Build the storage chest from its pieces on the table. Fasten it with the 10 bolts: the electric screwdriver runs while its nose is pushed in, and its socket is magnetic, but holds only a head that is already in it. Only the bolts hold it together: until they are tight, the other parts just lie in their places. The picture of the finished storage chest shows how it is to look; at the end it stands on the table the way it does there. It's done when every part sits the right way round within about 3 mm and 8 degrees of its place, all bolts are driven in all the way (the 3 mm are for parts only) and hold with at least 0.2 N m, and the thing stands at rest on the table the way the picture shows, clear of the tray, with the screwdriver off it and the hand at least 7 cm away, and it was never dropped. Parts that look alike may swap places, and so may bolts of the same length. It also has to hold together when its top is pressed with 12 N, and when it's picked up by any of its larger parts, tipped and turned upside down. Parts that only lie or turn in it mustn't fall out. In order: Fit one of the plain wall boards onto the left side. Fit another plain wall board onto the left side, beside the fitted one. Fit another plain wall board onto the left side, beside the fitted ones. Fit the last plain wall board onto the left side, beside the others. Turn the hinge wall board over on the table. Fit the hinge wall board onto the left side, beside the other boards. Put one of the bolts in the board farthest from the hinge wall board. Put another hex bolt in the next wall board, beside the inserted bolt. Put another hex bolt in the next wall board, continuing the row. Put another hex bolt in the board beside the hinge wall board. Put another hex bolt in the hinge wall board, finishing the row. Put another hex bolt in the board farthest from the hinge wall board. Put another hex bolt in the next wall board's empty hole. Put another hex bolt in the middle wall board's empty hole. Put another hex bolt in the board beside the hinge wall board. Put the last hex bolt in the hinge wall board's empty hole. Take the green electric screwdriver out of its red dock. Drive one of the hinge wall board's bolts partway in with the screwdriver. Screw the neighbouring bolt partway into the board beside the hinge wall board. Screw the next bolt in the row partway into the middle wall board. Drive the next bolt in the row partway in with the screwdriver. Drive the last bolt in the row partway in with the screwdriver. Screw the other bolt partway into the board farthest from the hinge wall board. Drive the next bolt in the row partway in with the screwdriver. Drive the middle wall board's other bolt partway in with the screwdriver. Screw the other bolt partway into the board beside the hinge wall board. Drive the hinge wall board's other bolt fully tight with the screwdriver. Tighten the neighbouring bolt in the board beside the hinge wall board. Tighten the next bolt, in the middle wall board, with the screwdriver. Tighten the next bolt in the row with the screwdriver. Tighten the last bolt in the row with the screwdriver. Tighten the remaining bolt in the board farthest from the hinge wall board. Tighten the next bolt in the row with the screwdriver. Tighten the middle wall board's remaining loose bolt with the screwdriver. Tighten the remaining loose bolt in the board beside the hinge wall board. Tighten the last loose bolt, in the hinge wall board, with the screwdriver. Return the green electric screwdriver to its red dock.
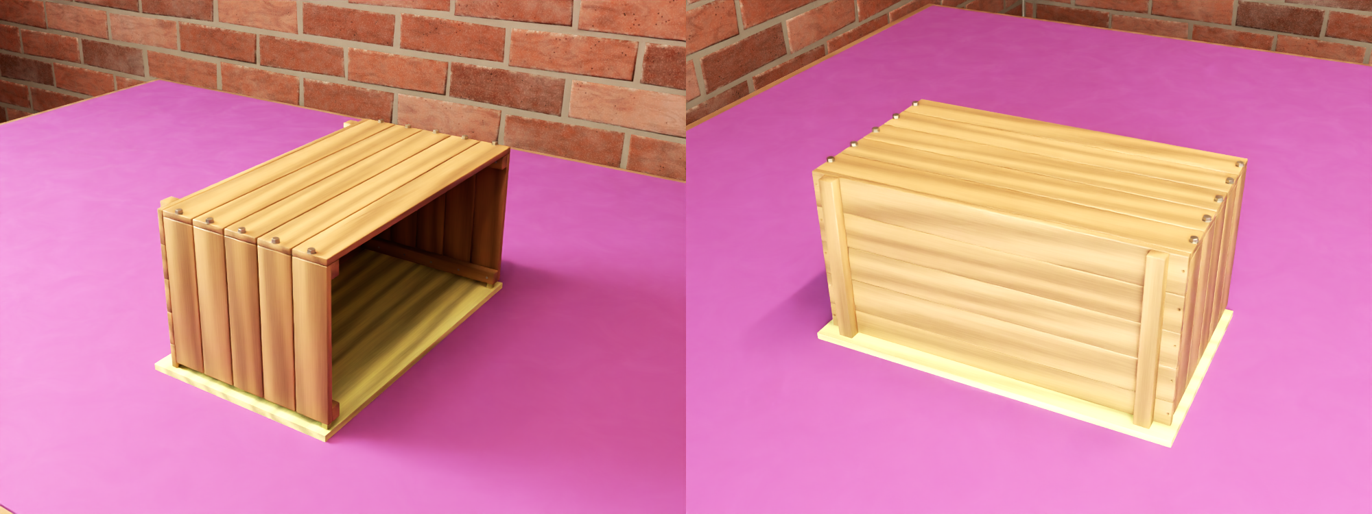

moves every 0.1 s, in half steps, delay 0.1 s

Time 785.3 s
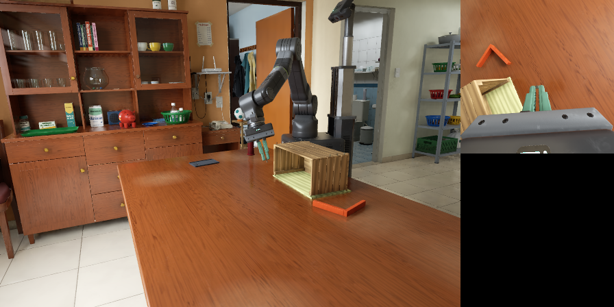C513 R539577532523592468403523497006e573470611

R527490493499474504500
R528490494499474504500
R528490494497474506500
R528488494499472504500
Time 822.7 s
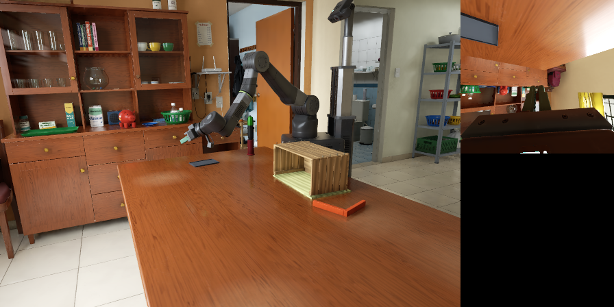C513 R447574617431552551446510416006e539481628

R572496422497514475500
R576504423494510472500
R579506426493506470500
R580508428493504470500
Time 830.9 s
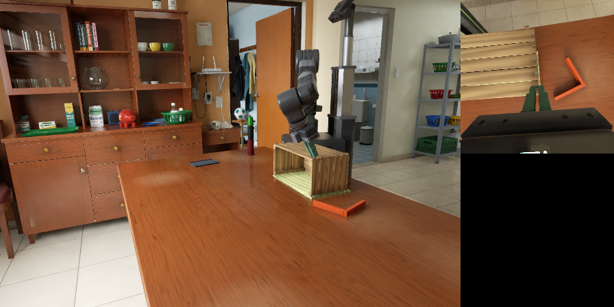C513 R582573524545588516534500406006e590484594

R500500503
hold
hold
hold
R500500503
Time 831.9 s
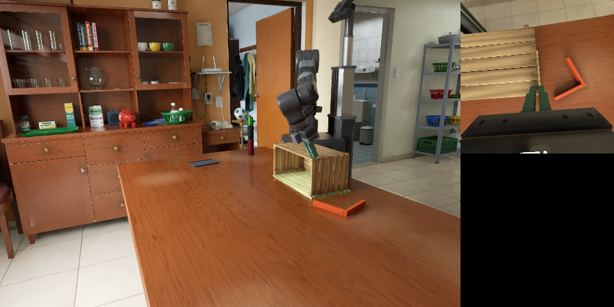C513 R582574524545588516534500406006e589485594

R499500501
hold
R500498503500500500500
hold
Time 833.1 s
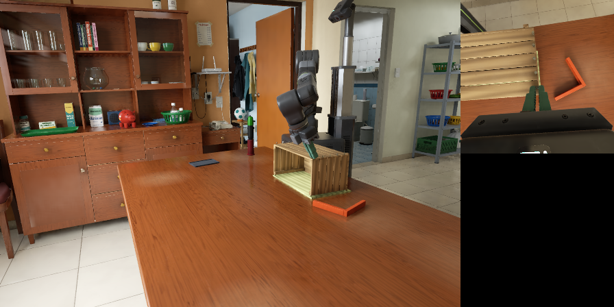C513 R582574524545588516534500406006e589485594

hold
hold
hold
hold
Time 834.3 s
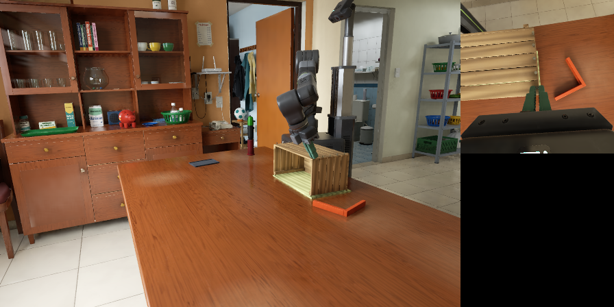C513 R582574524545588516534500406006e589485594

hold
hold
hold
hold
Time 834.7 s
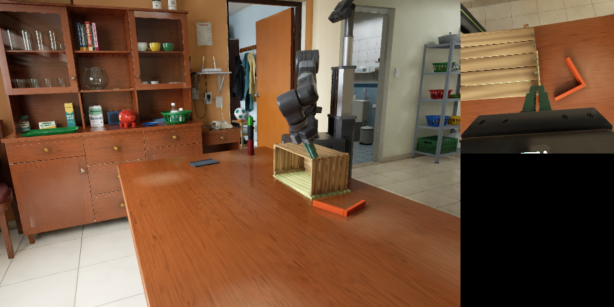C513 R582574524545588516534500406006e589485594

hold
hold
hold
R499498501500500500515
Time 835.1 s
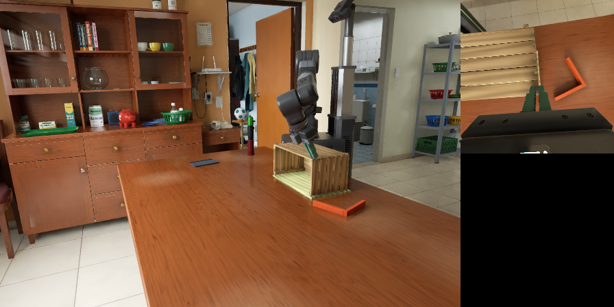C513 R582574524545588516534500406006e589485594

R499498501500500500514
hold
hold
hold
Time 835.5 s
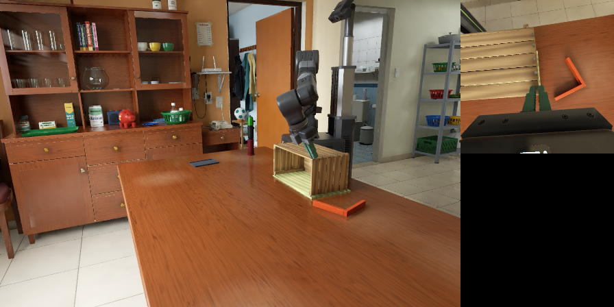C513 R582574524545588516534500406006e589485594

hold
hold
R500500503
hold
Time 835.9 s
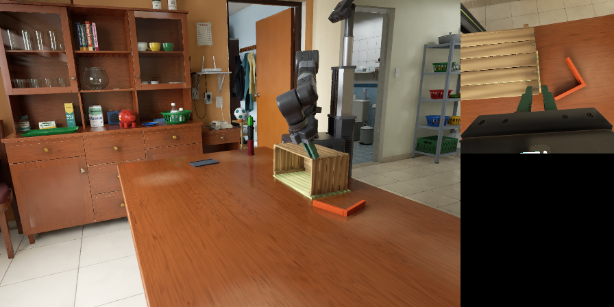C513 R581574524545588516534500406020e589485594

hold
hold
hold
hold
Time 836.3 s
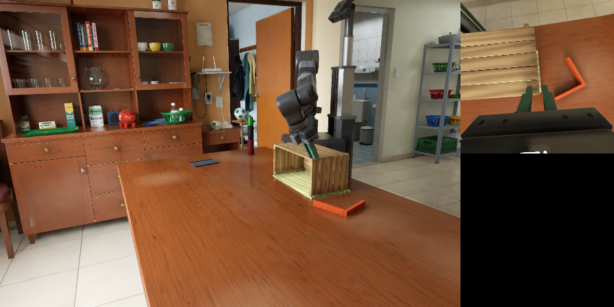C513 R582574524545588516534500406020e589485594

hold
hold
hold
hold
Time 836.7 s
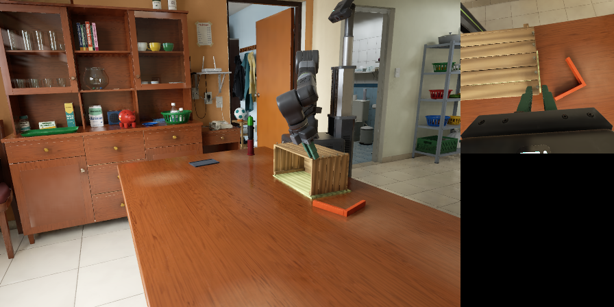C513 R582574524545588516534500406020e589485594

hold
hold
hold
hold
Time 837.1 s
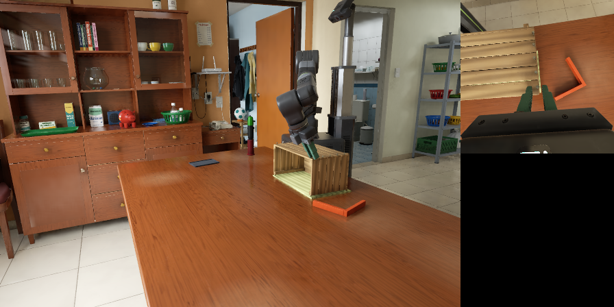C513 R582574524545588516534500406020e589485594

hold
hold
hold
hold
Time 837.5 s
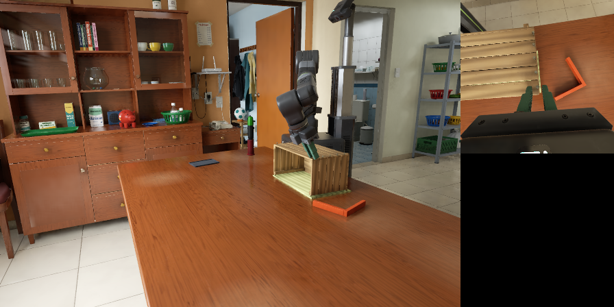C513 R582574524545588516534500406020e589485594

hold
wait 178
R501494501
R500486500500500500540
R492476506500502500500
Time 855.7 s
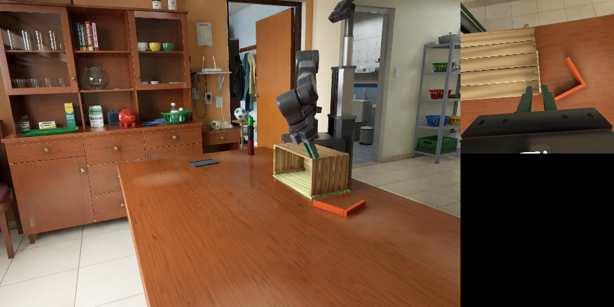C513 R582573524545588516534500406020e589485594

R480470511501506501500
R460466520501512504500
R438468528501518504500
R422470538503524506500
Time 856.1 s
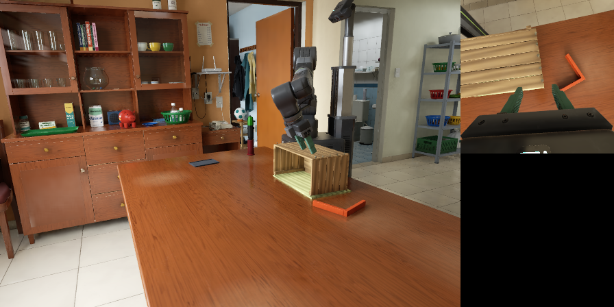C513 R573566528544589513525502403060e585479599

R414476544504528507500
R415480551504528507500
R420484558504528507500
R424486562507530507500
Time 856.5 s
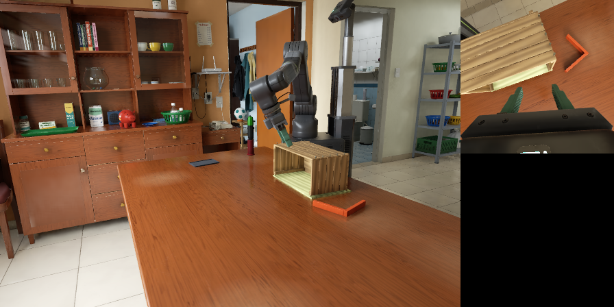C513 R552562541542591506501506400060e577472607

R424486565506530508500
R424488568504528507500
R428486572504528507500
R432486574506530506500
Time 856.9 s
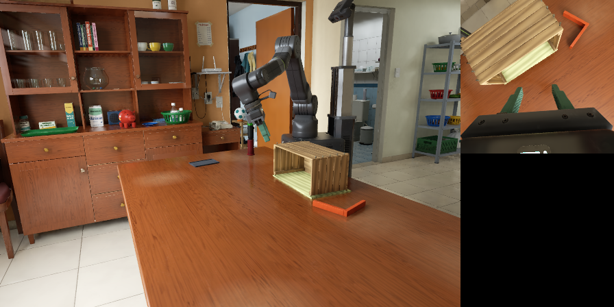C513 R535559556538593500478509403060e570465617

R434488575506530506500
R438488577507528507500
R444486579507528507500
R447488585504530507500
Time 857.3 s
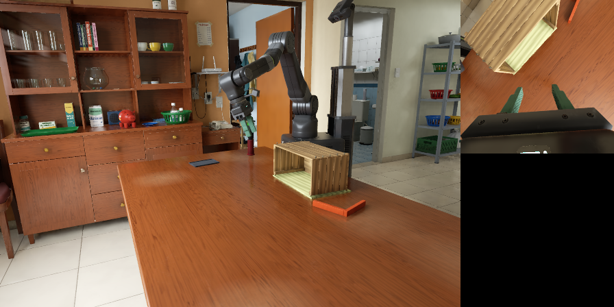C513 R522557573533594496456512411060e566460627

R448490589504530507500
R454490592506530506500
R461490593507530504500
R464488593506530506500
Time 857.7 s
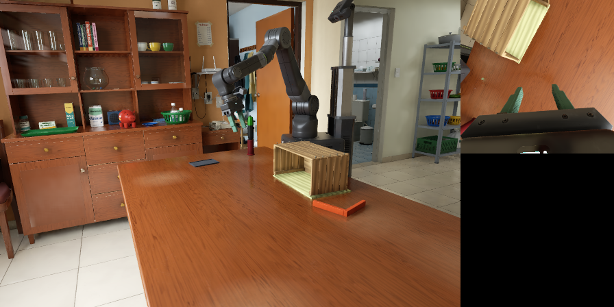C513 R512556590529595493438513423060e563454639

R466488593507530507500
R471490595507530507500
R473490598506530506500
R479490600507530504500
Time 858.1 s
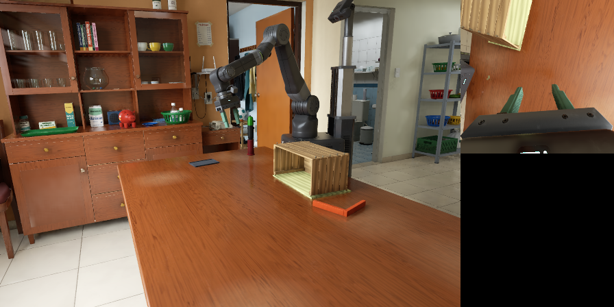C513 R505554611523597491421513440060e564448650

R485490603507532504500
R490492603506532506500
R493492606506530506500
R500492605507530504500
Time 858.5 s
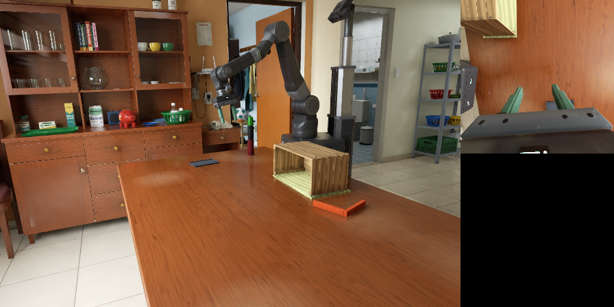C513 R502552634517598490409512461060e567443662

R507494603507532504500
R514496602507532504500
R517496602507532504500
R524498600507532504500
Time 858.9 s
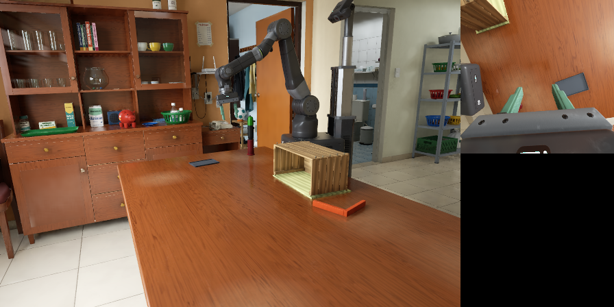C513 R504551657512599491402510486060e572439672

R534498599507532504500
R540496596507534504500
R543496593507534504500
R546498590507534504500
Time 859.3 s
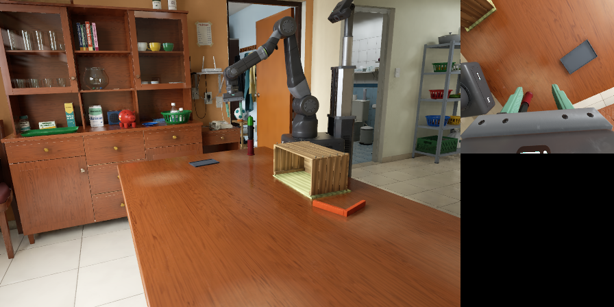C513 R512551678507600493401507512060e582435680

R548498588507534504500
R554500585507534504500
R560504579507534504500
R560506571507532501500
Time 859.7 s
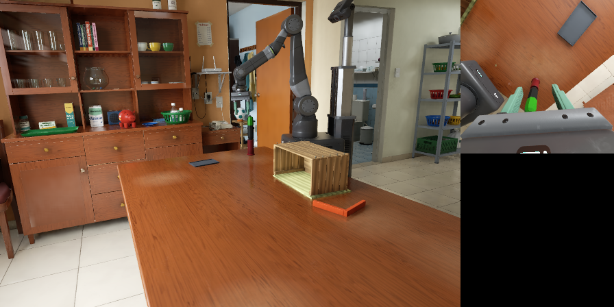C513 R524551697502600496408503538060e592433685

R557506562507528501500
R543504545504520501500
R527502527504512501500
R513500513503506500500
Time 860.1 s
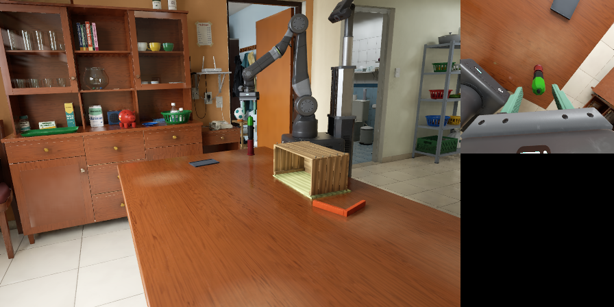C513 R533552708500600499415500553060e599432686

hold
hold
hold
hold
hold
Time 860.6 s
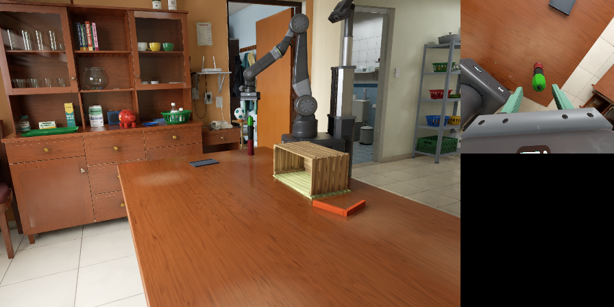C513 R534552708500600500415500553060e599432686

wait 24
R503500500500500500490
R501504501
R499510501
R497522503
R497538503
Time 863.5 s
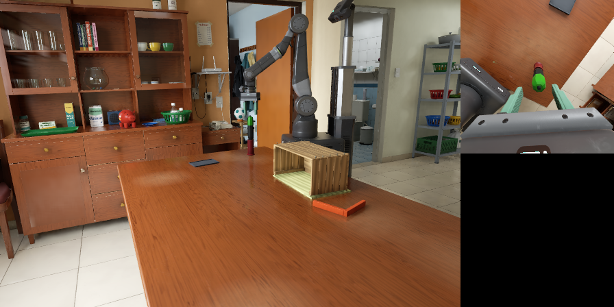C513 R534555708500600500415500553050e596432686

R497550503
R499558501
R500556500
R500550500
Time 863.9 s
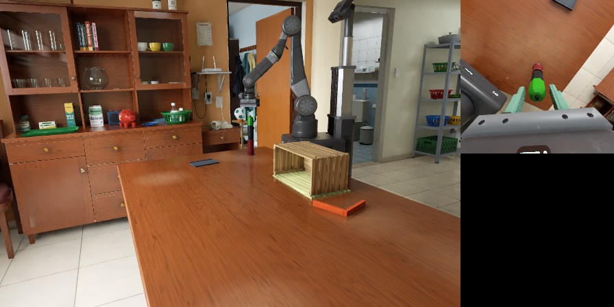C513 R533566709501600500415501553050e584434688

R503536500
R503520500
hold
hold
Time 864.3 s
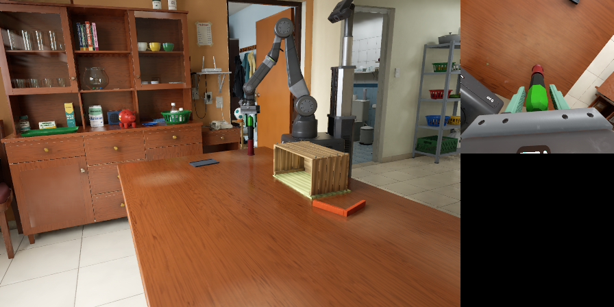C513 R533572709500600500415501553050e579436688

R501500499500500500460
R500500500500500500460
R501500501500500500460
hold
R501498499
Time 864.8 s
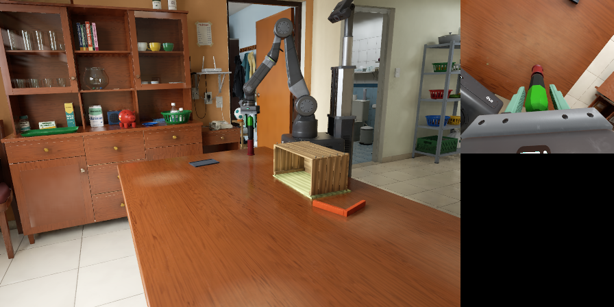C513 R533573709500600500415501553033e579436688

R501498499500500500467
hold
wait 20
R501496499
R501488499
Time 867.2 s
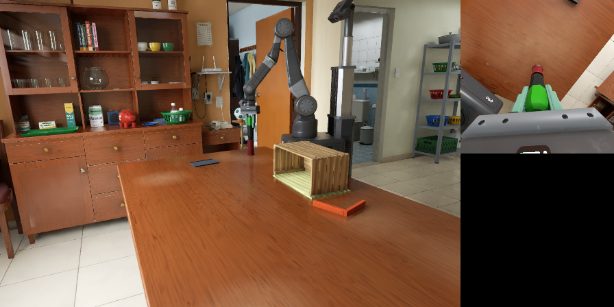C513 R533572709500600500415500553033e579436688

R501472499
R500452500
R499438501
R499432501
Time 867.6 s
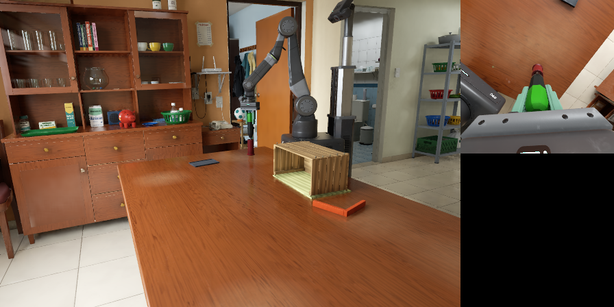C513 R533563709501600499415501553033e588434687

R500428500
R500424500
R499424496
R496432487500498500500
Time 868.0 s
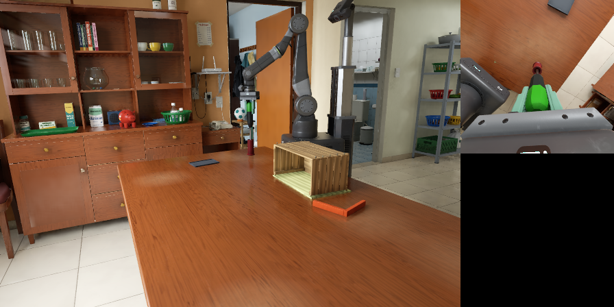C513 R533547709500600500415501553033e602431686

R490442473500494500500
R480456455500488500500
R472470435500484500500
R467480419499480501500
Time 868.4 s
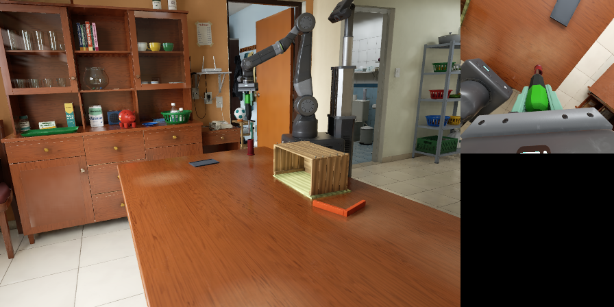C513 R529538699501600500411501546033e606431685

R469486410499478501500
R474486401499478501500
R483488398500478500500
R488488398500478500500
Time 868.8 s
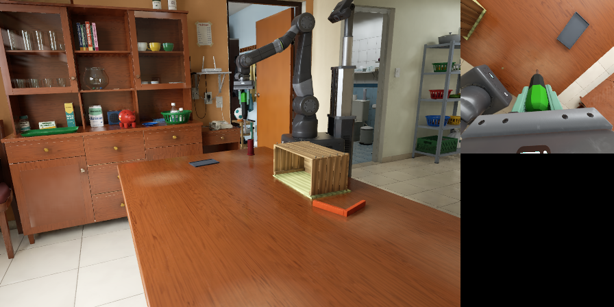C513 R523535678500600501405500531033e604431683

R494488401497480500500
R500488401497480500500
R508488401499478501500
R514486398499478501500
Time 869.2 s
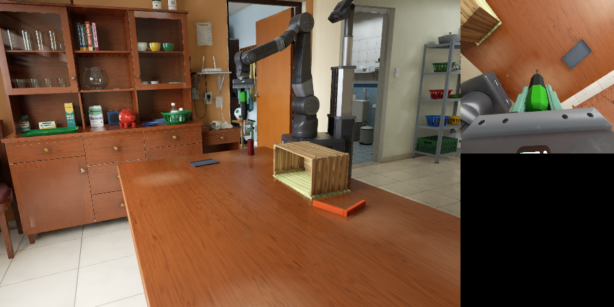C513 R523533656500600500401500515033e602432680

R521486400499480499500
R527486402499480499500
R535488405499480499500
R539490407499480501500
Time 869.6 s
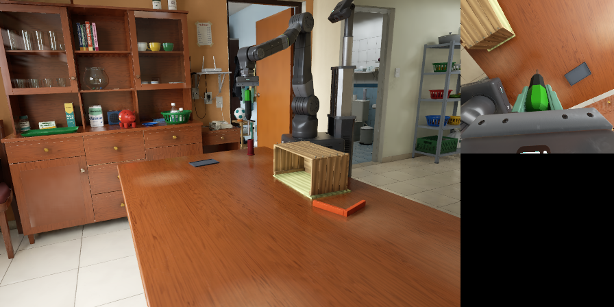C513 R529530634501600500400501499033e601432676

R542492409499480501500
R546492411499480499500
R551492412499482499500
R558492416499482499500
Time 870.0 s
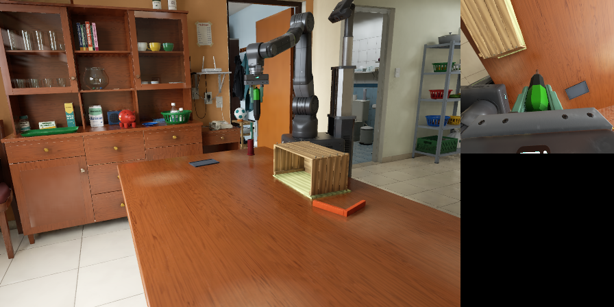C513 R540528612500600500401500483033e601432671

R563492422499480499500
R566492428497480500500
R561494436499484501500
R551500452500486500500
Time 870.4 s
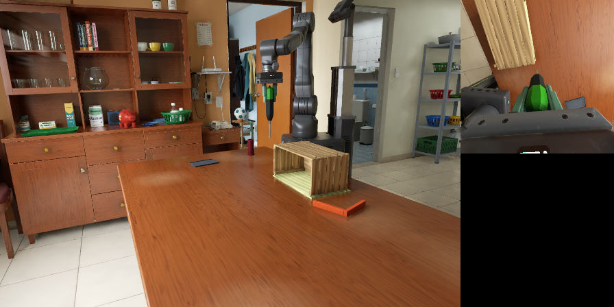C513 R552527598500600500404500471033e603433667

R537504469499490499500
R521504484
R510504496499498499500
hold
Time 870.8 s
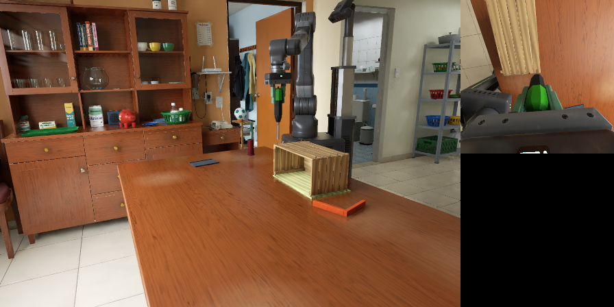C513 R558529593501600500406501466033e603433665

hold
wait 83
R500496506
R497496514
R494498520
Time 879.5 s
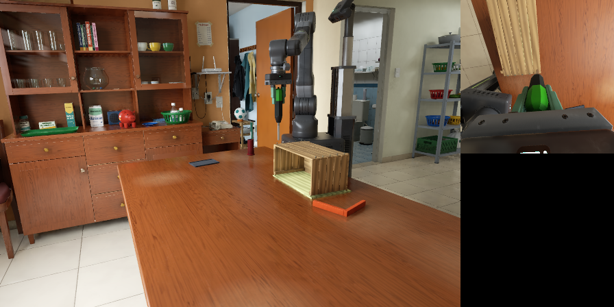C513 R558529593501600500406501466033e603433666

R494502523
R496506518
R499506510
R501508504
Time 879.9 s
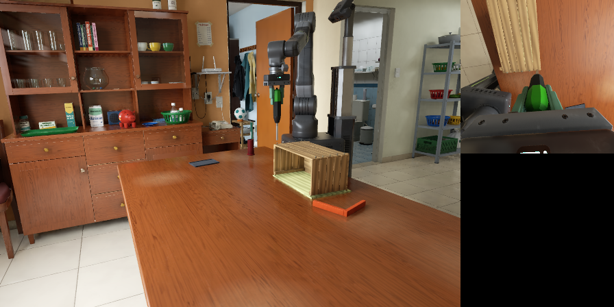C513 R557530597501600500406501466033e603433667

R503510503
R501510504
R500508503
R500508503
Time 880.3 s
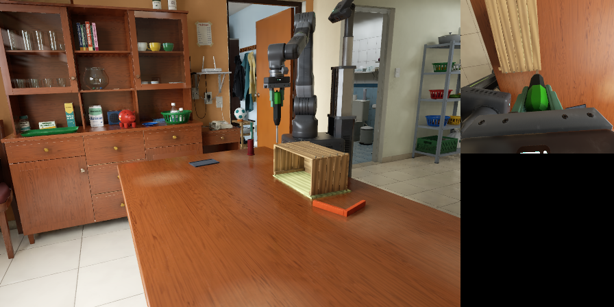C513 R557533597501600499406501466033e603433666

R500510503
R500508503
hold
hold
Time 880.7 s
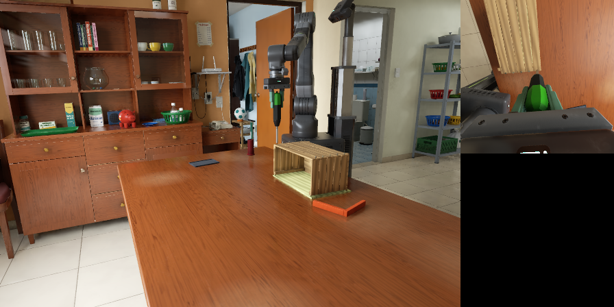C513 R557534597501600499406500466033e603433666

R500506503
hold
hold
hold
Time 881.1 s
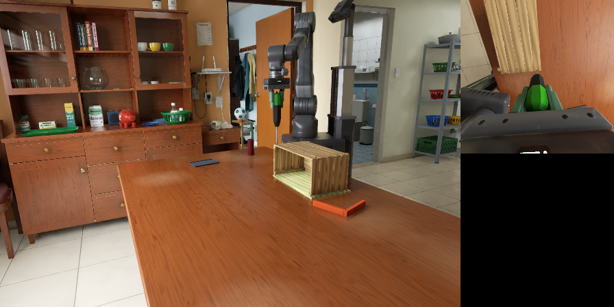C513 R557534597501600499406500466033e603433666

hold
hold
hold
hold
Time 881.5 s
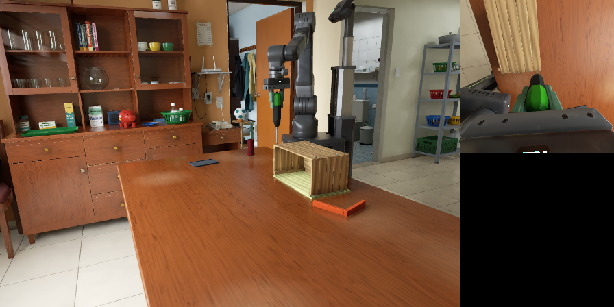C513 R557534597501600499406500466033e603433666

hold
hold
hold
R501504504
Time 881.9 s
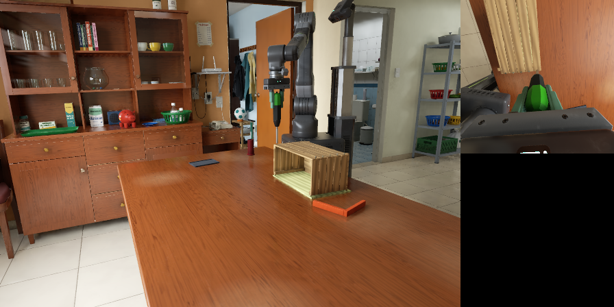C513 R557534597501600499406500466033e603433666

hold
R501506504
hold
hold
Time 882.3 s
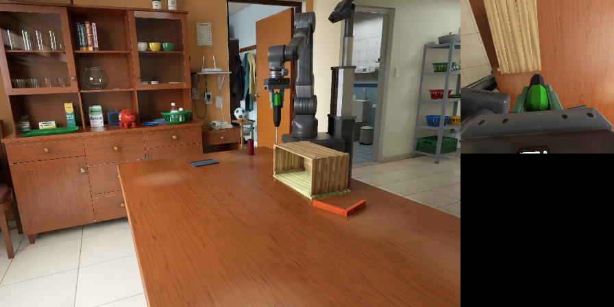C513 R557534597500600499406500466033e603433666

R501504504503500500500
hold
hold
hold
